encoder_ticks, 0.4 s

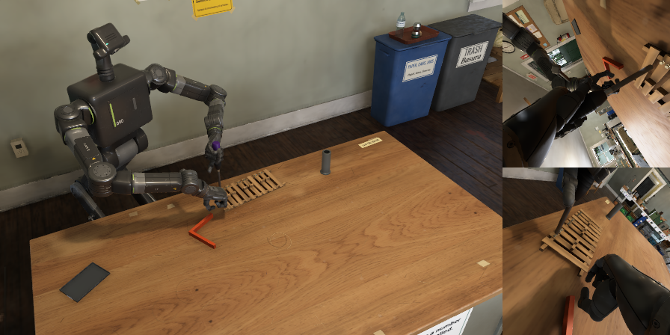R joints 75 22 -91 71 92 -43 -26, 548 -8 801, 0 0 -100, 37 93 0, 3, tips 18 34 106, 18 60 108, 6 43 75, -10 40 66, -21 39 59. L joints 38 51 -50 119 -134 24 110, 515 105 945, 95 -16 -27, 19 98 7, 0, tips 65 -96 79, 21 -29 73, 5 -27 62, -11 -25 57, -29 -45 74. Torso joints 281. Base. Camera 1502 -984 2001, -50 63 -59, 81 59 -5
2905,2299,1012,2859,3095,1560,1757,3,18,34,106,18,60,108,6,43,75,-10,40,66,-21,39,59,2475,2627,1481,3399,520,2320,3297,0,65,-96,79,21,-29,73,5,-27,62,-11,-25,57,-29,-45,74,281,0,0,2048

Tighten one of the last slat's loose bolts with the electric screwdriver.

2905,2299,1012,2859,3095,1560,1757,3,18,34,106,18,61,108,6,43,75,-10,40,65,-21,39,59,2467,2632,1475,3389,526,2303,3286,0,64,-96,80,22,-29,69,5,-28,61,-11,-26,54,-29,-45,74,281,0,0,2048
